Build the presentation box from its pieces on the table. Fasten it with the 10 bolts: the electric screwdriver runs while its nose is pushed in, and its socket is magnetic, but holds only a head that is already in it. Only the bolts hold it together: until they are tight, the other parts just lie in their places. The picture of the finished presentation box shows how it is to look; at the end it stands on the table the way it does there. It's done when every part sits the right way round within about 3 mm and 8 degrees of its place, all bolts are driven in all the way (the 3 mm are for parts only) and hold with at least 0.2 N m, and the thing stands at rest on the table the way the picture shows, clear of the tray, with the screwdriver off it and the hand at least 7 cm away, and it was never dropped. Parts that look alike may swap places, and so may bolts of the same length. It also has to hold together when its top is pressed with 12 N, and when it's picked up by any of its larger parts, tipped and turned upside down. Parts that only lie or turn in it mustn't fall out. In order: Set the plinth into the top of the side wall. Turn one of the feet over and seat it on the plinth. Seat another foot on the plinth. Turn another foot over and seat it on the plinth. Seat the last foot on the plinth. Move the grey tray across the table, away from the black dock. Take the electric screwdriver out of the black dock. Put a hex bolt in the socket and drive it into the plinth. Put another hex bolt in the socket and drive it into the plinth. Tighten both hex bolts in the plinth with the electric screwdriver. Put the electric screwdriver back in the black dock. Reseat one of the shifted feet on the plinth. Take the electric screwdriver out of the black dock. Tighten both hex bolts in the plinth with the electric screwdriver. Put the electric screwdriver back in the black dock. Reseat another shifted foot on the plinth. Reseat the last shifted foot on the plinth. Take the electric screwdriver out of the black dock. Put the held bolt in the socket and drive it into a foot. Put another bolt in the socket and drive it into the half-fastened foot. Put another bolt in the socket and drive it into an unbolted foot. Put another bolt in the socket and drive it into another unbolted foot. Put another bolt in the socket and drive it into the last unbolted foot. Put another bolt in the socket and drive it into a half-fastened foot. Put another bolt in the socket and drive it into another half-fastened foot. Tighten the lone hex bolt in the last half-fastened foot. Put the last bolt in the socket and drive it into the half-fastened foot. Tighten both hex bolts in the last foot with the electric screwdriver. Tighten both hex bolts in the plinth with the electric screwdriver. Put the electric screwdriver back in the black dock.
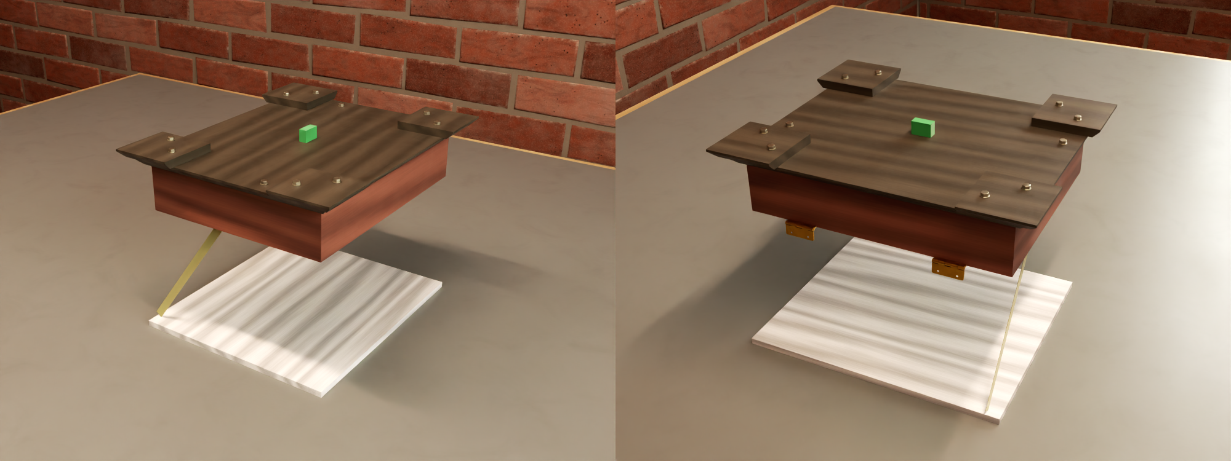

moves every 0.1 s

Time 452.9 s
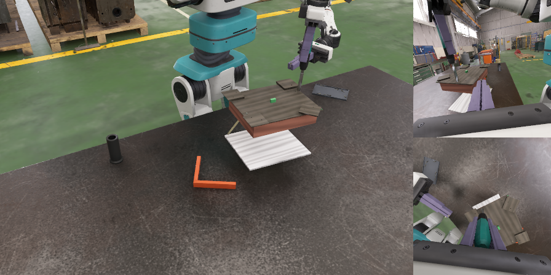C537 R578626524492600502477500403027e509559520 L578650559427514433433500574002e630627678

hold
hold
hold
hold
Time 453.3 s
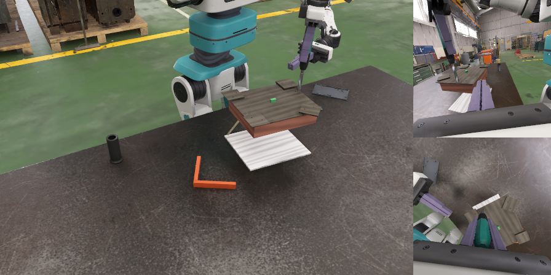C537 R578626524492600502477500403027e509559520 L578650559427514433433500574002e630627678

hold
hold
R496499499
R491499497
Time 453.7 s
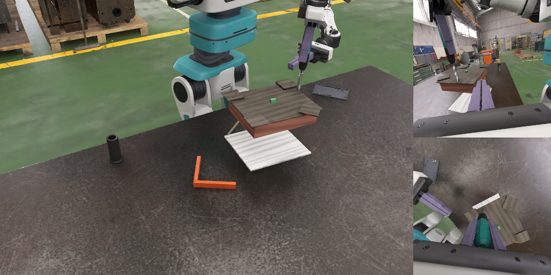C537 R577626524492600502477500403027e508558520 L578650559427514433433500574002e630627678

R493500497
R497501498500501500500
R500502501500509500500
R501502502500518500500
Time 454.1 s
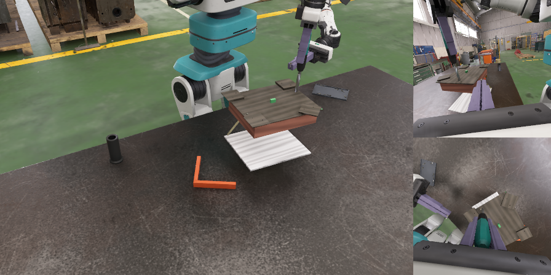C537 R576627523493600503467500406027e506559519 L578650559427514433433500574002e630627678

R501501502500522500500
R501500502500523500500
R501500502500522500500
R501500502500522500500e499495502
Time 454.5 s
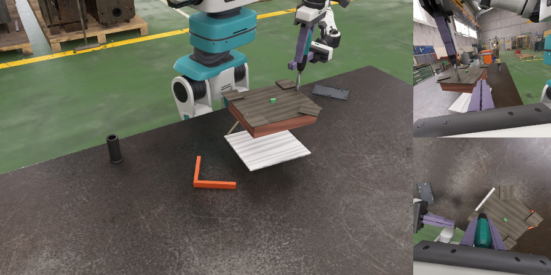C537 R576627524494600505437500422027e506558519 L578650559427514433433500574002e630627678

R501500502500523500500
R501500501500522500500
R502500501500522500500
R502500501500523500500
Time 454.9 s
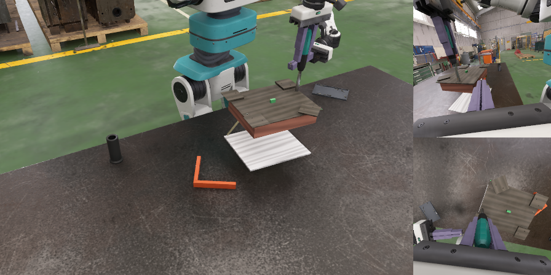C537 R577627525496600507414500449027e505556519 L578650559427514433433500574002e630627678

R502500502500522500500
R502500501500522500500
R501500500499519500500
R500501501499514500500
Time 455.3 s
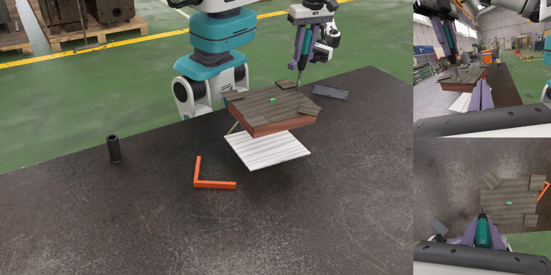C537 R578627526498600507403500477027e504555520 L578650559427514433433500574002e630627678

R500501501500508500500
hold
hold
hold
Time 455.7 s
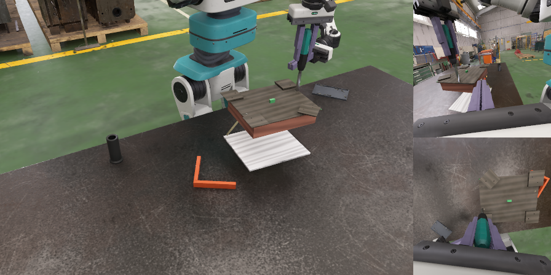C537 R578627526499600508402500482027e504554520 L578650559427514433433500574002e630627678

hold
R500501500500500500500
R500499500
R500498500
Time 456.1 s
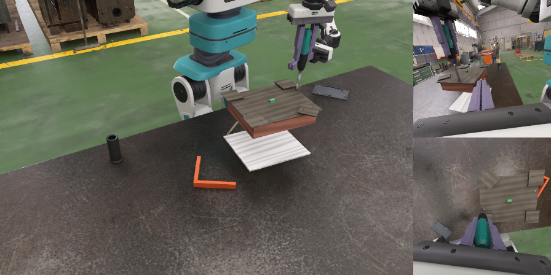C537 R578627526499600508402500482027e504554520 L578650559427514433433500574002e630627678

R500496500
R500495500
R500496500
hold
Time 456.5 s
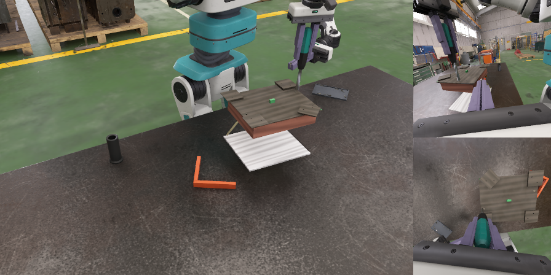C537 R578626526499600508402500482027e504554520 L578650559427514433433500574002e630627678

hold
hold
hold
hold
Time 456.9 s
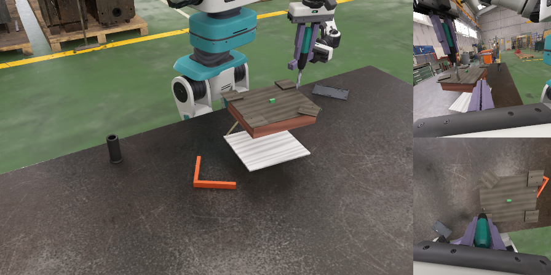C537 R578626526499600508402500482027e504554520 L578650559427514433433500574002e630627678

hold
hold
hold
hold
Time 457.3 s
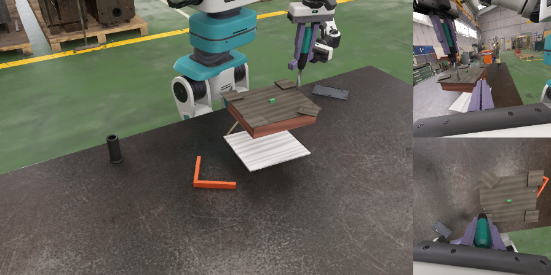C537 R578626526499600508402500482027e504554520 L578650559427514433433500574002e630627678

hold
hold
R498500500
R496501499
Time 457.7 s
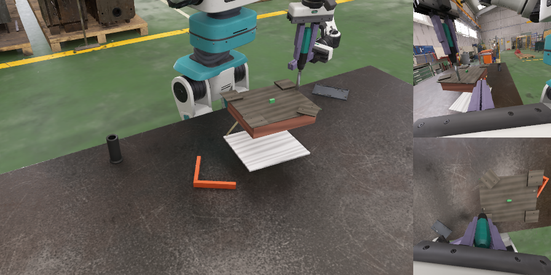C537 R577626526499600508402500482027e504554520 L578650559427514433433500574002e630627678

R496502499
hold
R500501500500495500500
R499501500500486500500e503500501
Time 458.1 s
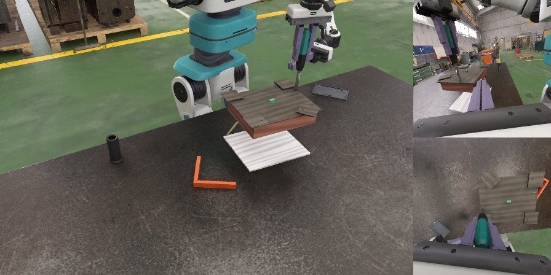C537 R576627525499600508403500476027e503554519 L578650559427514433433500574002e630627678

R498501499500479500500
R498501499500477500500
R498501499500478500500
R498501498499478500500
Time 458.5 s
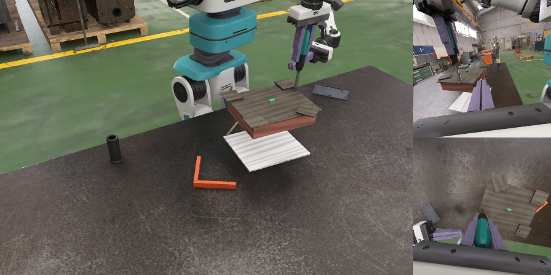C537 R575627525496600507417500445027e503555519 L578650559427514433433500574002e630627678

R499500498499477500500
R499500498500477500500
R499500498500478500500
R499499499500478500500
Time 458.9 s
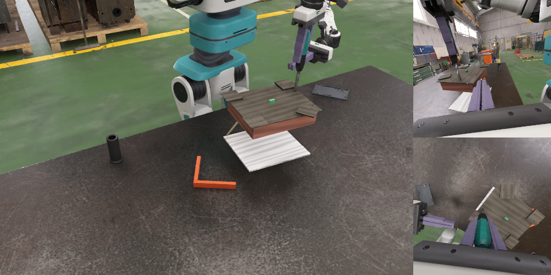C537 R575627524494600505441500419027e504557518 L578650559427514433433500574002e630627678

R499499498500477501500
R500499498500477501500
R500501499500480500500
R499501498500484500500
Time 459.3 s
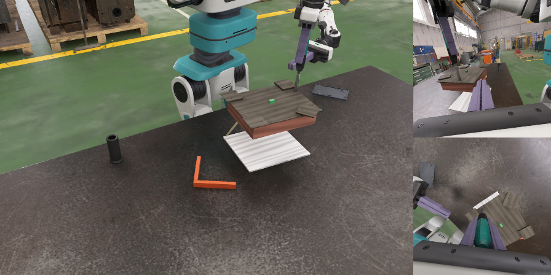C537 R575627523493600502470500405027e505559518 L578650559427514433433500574002e630627678

R499501499500489500500
hold
hold
hold
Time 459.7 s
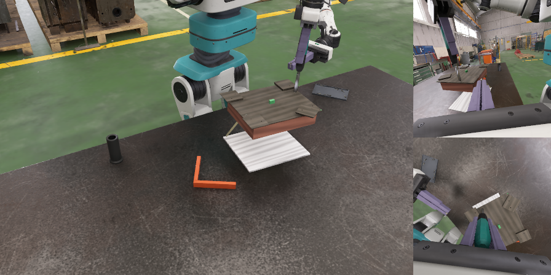C537 R575627523493600502476500403027e505559518 L578650559427514433433500574002e630627678

hold
hold
R500500500
R500498500
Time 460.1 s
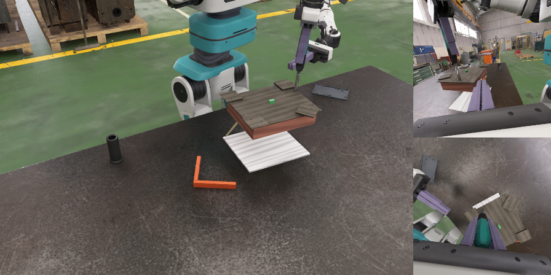C537 R575627523493600502476500403027e505559518 L578650559427514433433500574002e630627678

R500496500
R500495500500500500500
hold
hold
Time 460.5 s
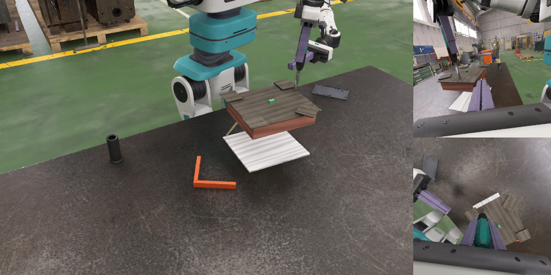C537 R575626523493600502476500403027e505559518 L578650559427514433433500574002e630627678

hold
hold
hold
R500501500
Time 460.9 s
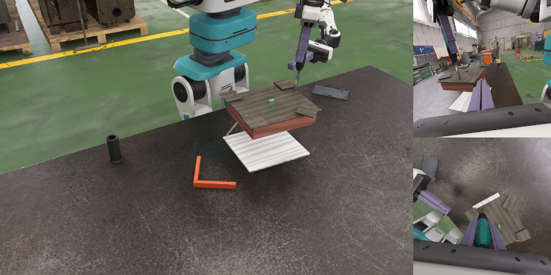C537 R575626523493600502476500403027e505559518 L578650559427514433433500574002e630627678

R500506500
R500508500
hold
R500501500
